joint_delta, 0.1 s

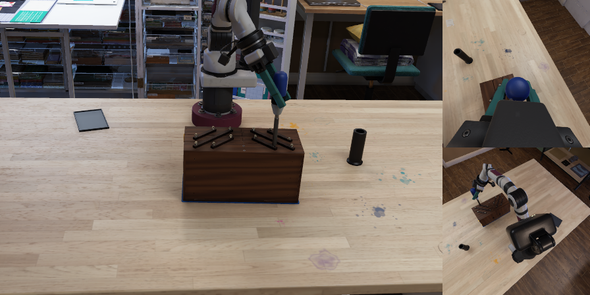R joints 2 24 85 17 73 -102, 483 112 292, 25 52 -82, 90 -43 0, 35. Camera 1669 -161 808, -87 9 -48, 8 100 4

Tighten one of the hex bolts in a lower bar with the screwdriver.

R499501506504492498490
